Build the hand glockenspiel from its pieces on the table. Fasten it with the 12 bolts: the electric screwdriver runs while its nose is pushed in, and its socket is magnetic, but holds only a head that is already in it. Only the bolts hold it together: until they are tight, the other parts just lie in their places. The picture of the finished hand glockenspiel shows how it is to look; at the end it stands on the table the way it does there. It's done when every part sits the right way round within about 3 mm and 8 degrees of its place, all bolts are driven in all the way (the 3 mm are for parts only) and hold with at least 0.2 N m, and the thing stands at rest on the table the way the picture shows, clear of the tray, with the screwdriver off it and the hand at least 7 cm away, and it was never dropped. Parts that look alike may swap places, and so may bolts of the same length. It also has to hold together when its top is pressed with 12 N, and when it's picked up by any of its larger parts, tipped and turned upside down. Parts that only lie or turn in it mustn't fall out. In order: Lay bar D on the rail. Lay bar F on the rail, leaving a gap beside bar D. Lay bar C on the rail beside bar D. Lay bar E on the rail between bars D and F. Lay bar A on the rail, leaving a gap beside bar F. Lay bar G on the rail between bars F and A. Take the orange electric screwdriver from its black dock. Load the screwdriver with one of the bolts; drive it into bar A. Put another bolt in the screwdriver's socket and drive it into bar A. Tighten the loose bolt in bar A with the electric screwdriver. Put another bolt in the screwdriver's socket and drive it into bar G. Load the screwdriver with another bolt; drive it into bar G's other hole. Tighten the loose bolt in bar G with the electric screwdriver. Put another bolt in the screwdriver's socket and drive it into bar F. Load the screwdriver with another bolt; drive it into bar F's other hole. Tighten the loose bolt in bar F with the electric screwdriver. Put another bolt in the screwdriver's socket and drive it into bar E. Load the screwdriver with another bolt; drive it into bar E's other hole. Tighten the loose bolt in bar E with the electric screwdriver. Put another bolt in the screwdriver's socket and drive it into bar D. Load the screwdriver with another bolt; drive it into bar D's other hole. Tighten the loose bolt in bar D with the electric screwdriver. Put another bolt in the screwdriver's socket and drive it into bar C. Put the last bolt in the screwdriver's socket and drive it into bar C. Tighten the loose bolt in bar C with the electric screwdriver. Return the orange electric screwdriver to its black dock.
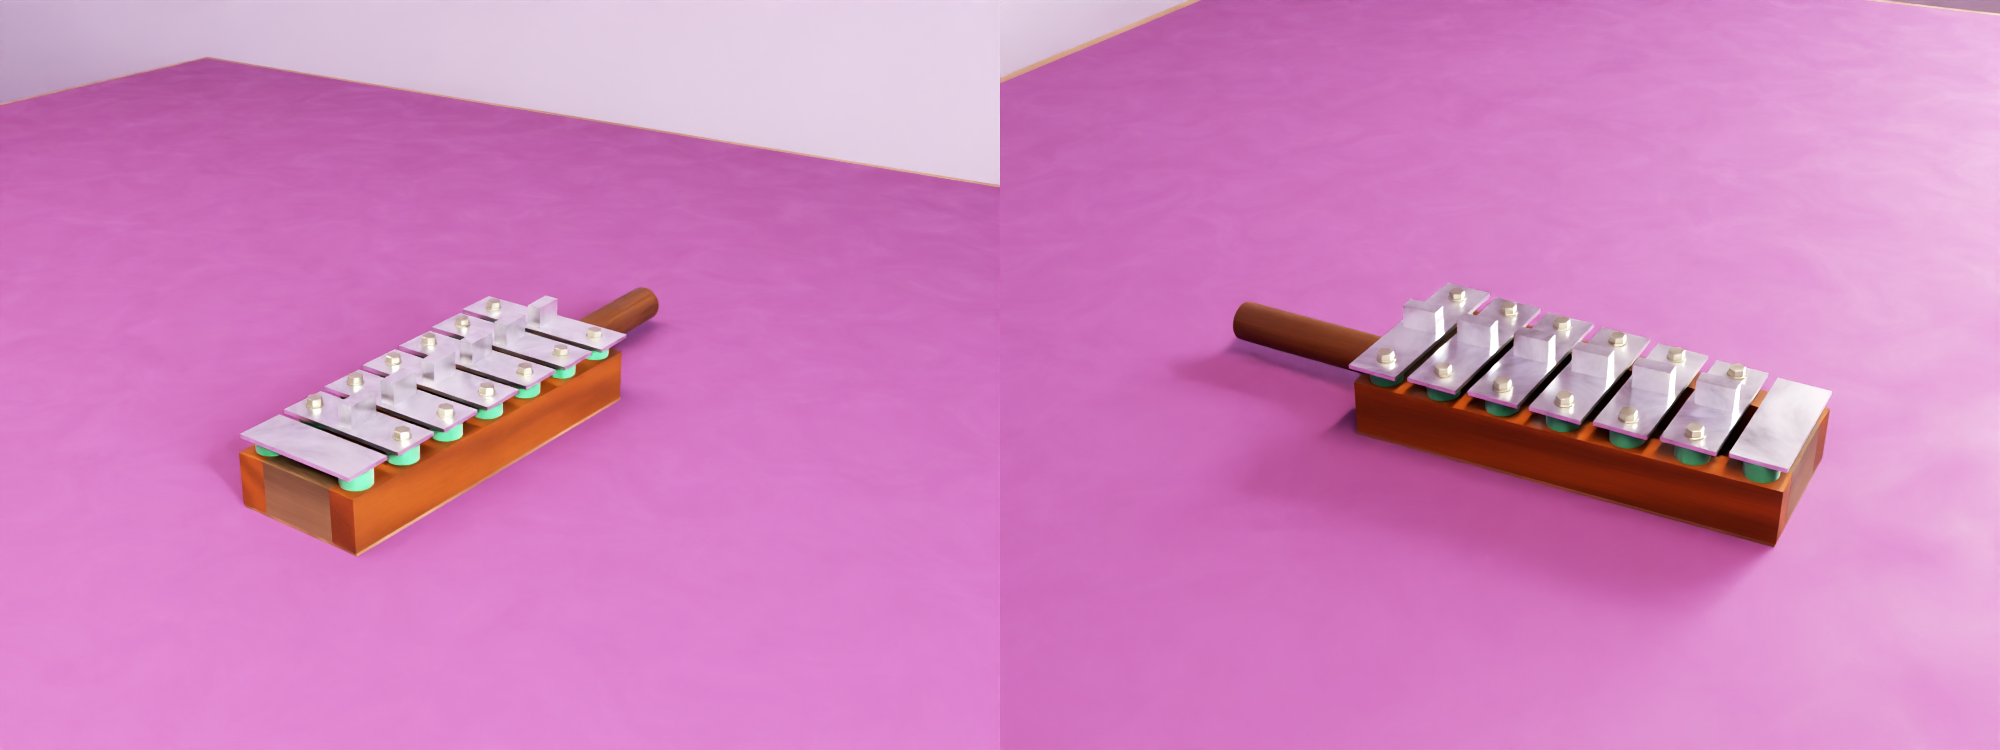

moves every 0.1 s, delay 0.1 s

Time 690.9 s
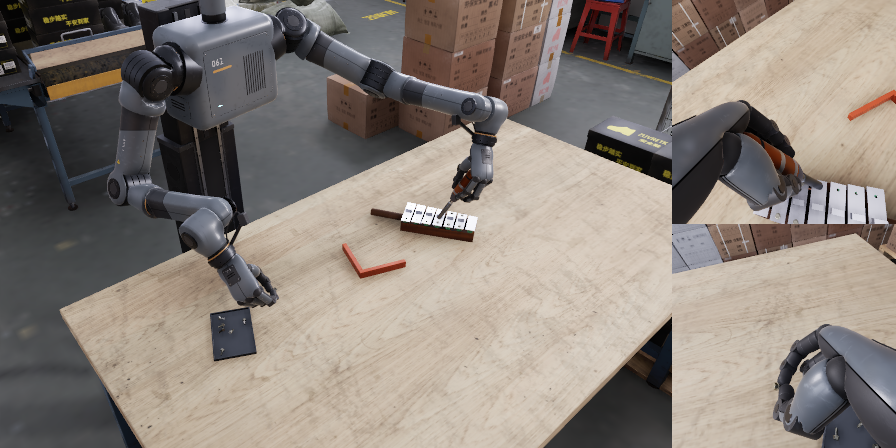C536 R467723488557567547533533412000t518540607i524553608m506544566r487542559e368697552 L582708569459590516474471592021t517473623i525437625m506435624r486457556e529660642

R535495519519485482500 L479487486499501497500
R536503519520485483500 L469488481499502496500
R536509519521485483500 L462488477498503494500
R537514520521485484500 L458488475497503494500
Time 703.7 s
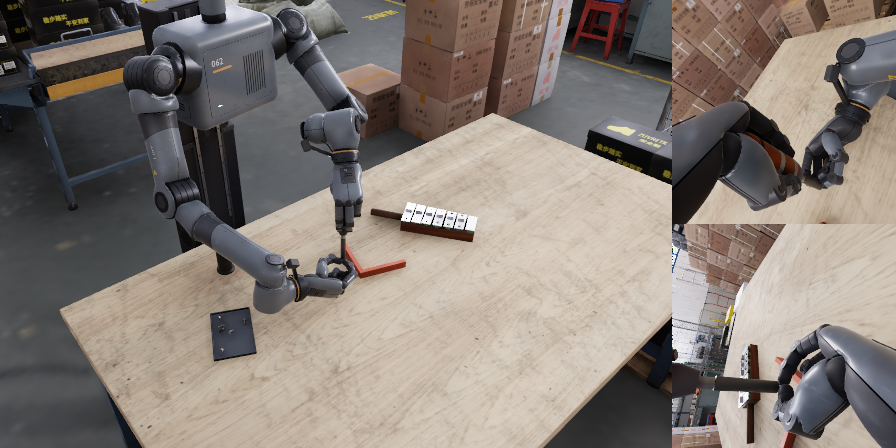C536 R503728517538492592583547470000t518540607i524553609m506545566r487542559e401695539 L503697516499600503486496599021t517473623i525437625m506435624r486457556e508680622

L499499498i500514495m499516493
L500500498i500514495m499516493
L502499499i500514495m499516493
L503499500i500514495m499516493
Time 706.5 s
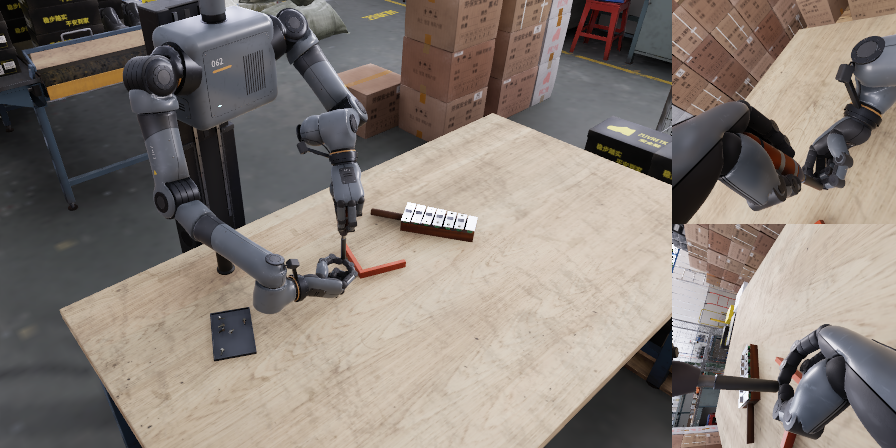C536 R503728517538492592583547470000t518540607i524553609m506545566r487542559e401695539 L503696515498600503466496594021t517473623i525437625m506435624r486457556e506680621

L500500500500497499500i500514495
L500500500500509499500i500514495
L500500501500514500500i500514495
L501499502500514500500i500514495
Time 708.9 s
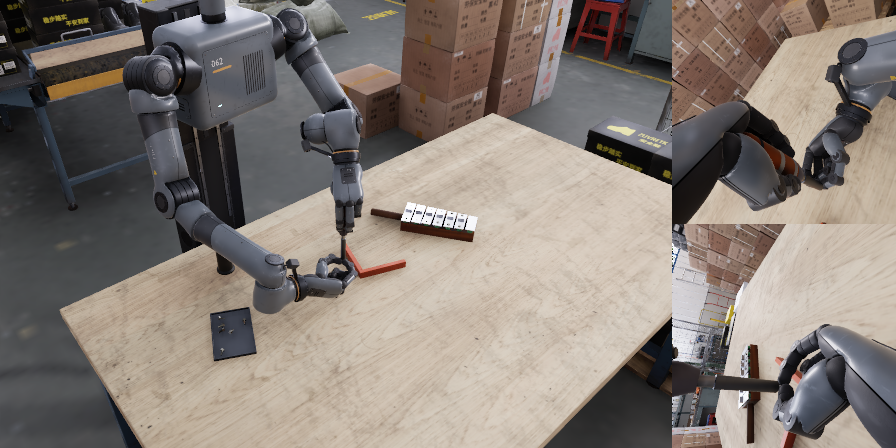C536 R503728517538492592583547470000t518540607i524553609m506545566r487542559e401695539 L503697515498600504485496599021t517473623i525437625m506435624r486457556e504682621

Li500514495
Li500514495
Li500514495
Li500514495
Li500514495
Li500514495
Li500514495
Li500514495
Li500514495
R500500500 Li500514495
R500502500t500502499i500496497 Li500514495
R500503500t500502500 Li500514495
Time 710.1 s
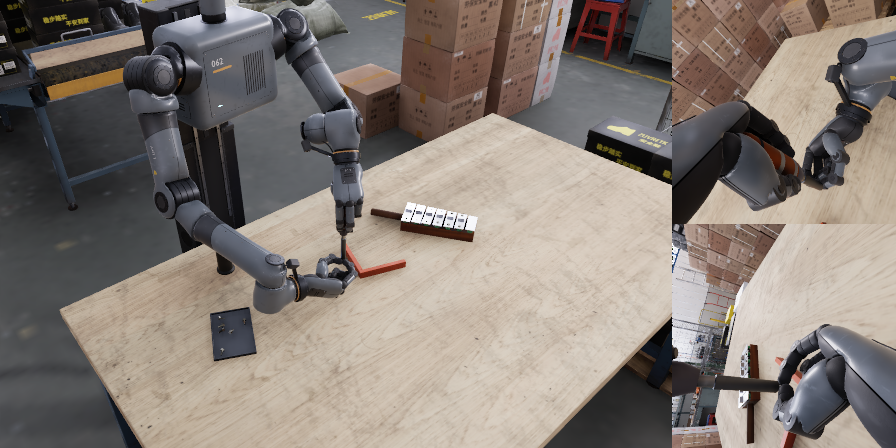C536 R504728517538492592583547470000t518540607i524553609m506545566r487542559e401695539 L503697516498600504485496599021t517473623i525437625m506435624r486457556e504682621

R500505500i500497498m500499501 Li500514495
R499505499r500499501 Li500514495
R498505498t501502499 Li500514495
R498503496t500502499i500498500m500500501r500499501 Li500514495
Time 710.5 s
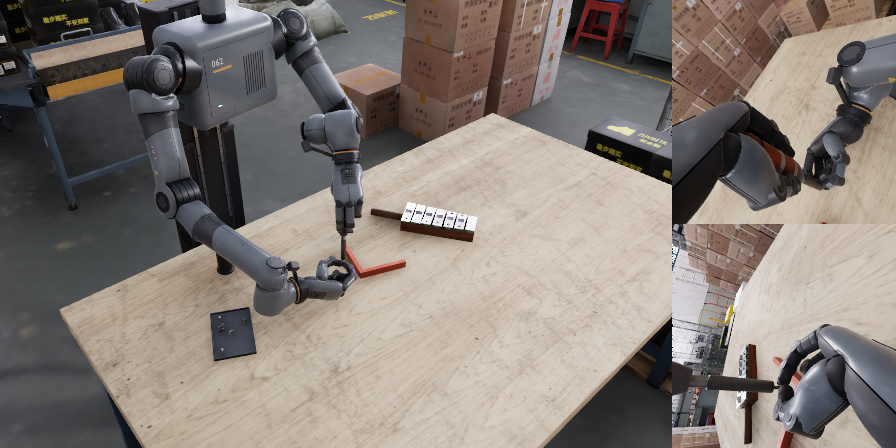C536 R503730517538492592583547470000t518541607i524552608m506544567r487542559e402695538 L503697515498600504485496599021t517473623i525437625m506435624r486457556e504682621

R497503494i500499500r500500501 Li500514495
R498502495m500500501r500500501 Li500514495
R501499502m500500501 Li500514495
Rr500500501 Li500514495
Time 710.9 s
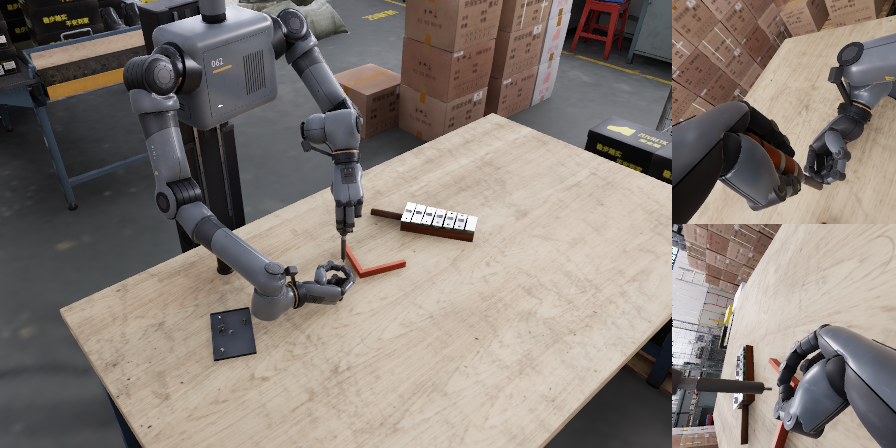C536 R503731515538492592583547470000t517541607i524551608m506544568r487541560e402694537 L503697515499600504485496599021t517473623i525437625m506435624r486457556e504682621

Li500514495
Li500514495
Li500514495
Li500514495
Lt504468487i500514495
Li500514495
Li500514495
Li500514495
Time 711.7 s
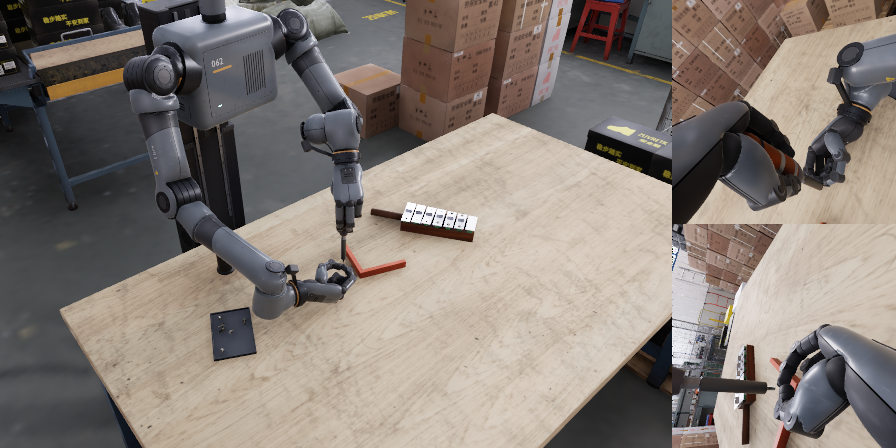C536 R503731516538492592583547470000t517541607i524551608m506544568r487541561e402694538 L503697515499600504485496599021t517473623i525437625m506435624r486457556e504682621

Li500514495
Li500514495
Li500514495
Li500514495
Li500514495
Li500514495
Li500514495
Li500514495m499517492
Li500514495
Li500514495
Li500514495
Li500514495
Li500514495
Li500514495
Li500514495
Li500514495
Li500514495
Li500514495
Li500514495
Li500514495
Li500514495
Li500514495
Li500514495
Li500514495
Li500514495
R498499497m500500501 L500496501i500514495
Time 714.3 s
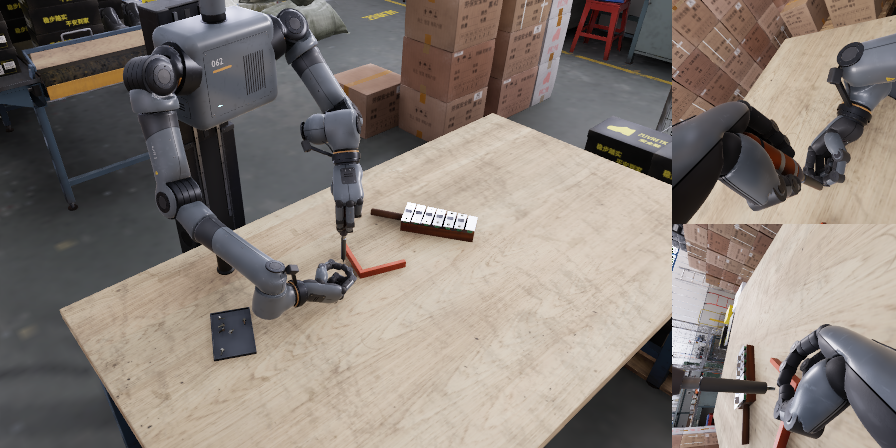C536 R503731516538492592583547470000t517541607i524551608m506544568r487541561e402694538 L503697515499600504485496599021t517473623i525437625m506435624r486457556e504682621

R496500492t500499500i500502500m500500503r500499502 L500489501i500514495
R492500486498496500500t500495500i501505500m500500505r500499505 L505486505i500514495
R487499481494490501500t500492501i501508501m500500506r500499505 L514490514500499500500i500514495
R485497480489484503500t500495500i500505501m500500504 L524496524500498500500i500514495
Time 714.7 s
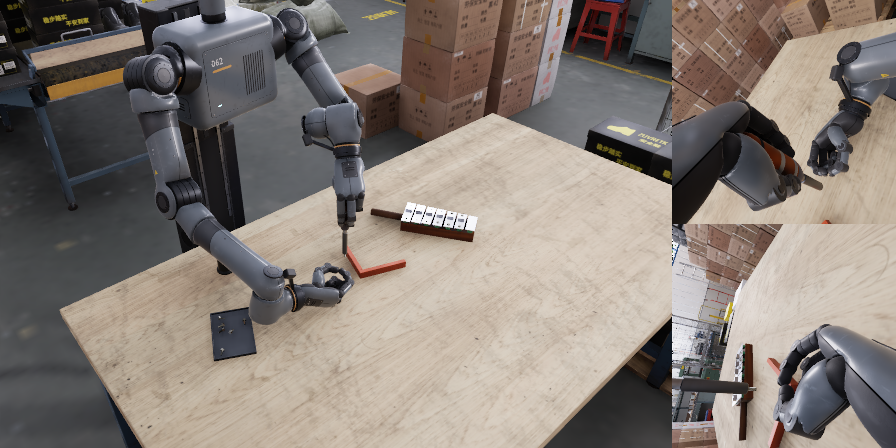C536 R499731510532496595585546474000t517537607i525556608m506544573r487540565e404691532 L506692518499600503485497599021t517473623i525437625m506435624r486457556e506681622

R484495484486479503500t500496500i500504500 L531500531500498500500i500514495
R483494487484476502500i500502500r500500501 L535502535500497500500i500514495
R482494489483474501500 L536502536500497500500i500514495
R482493490483474499500 L536501536501497500500i500514495
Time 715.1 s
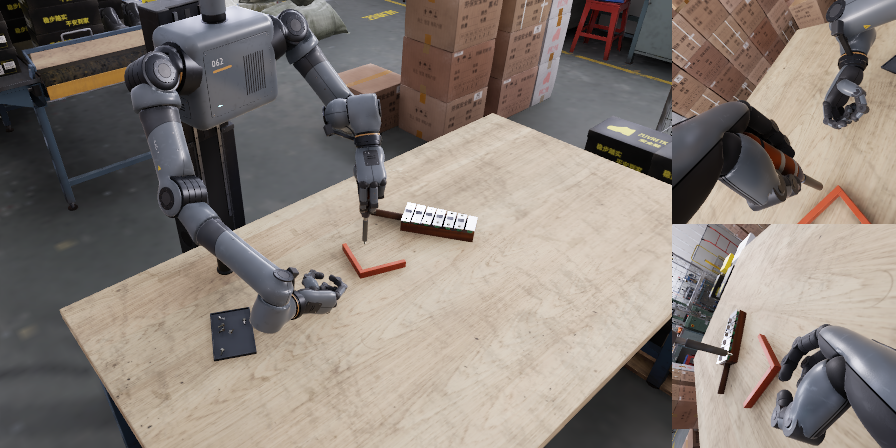C536 R491729504498519598589545494002t517533607i525560609m506544575r487540567e413680519 L520693533499600503481497598021t517473623i525437625m506435624r486457556e509684636

R482494491484474497500 L535502536501498500500i500514495
R481495491484474494500 L535502536500498500500i500514495
R482495492485474491500 L536502537500497500500i500514495
R482496493486474490500 L536502537501497500500i500514495
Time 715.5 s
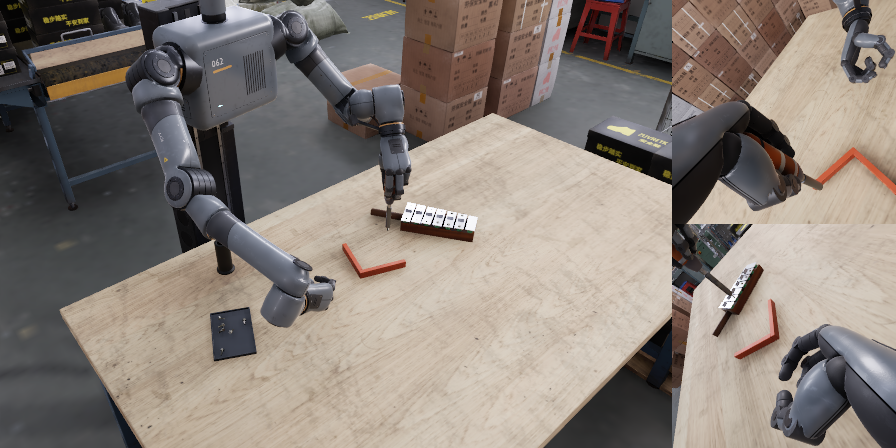C536 R482728499465543583590539519003t517533607i525560609m506544575r487540567e418672514 L536695549498600503477497597021t517473623i525437625m506435624r486457556e511684649

R481497492487474489500 L536502536501497500500i500514495
R480499492488474488500 L536502535500497499500i500514495
R480500493489474487500 L536502535500497499500i500514495
R479500493489475487500e481502494 L536502535i500514495
